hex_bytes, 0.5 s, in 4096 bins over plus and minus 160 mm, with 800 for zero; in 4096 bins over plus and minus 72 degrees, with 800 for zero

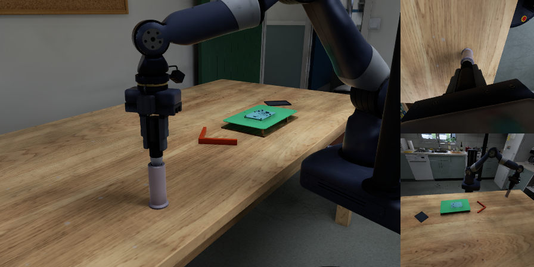R -101 265 705, -1 100 -1, 95 0 -30, 28. Base. Camera 417, 0 33 95, 100 1 0

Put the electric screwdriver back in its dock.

7B57DF80B800800800FFF800800800
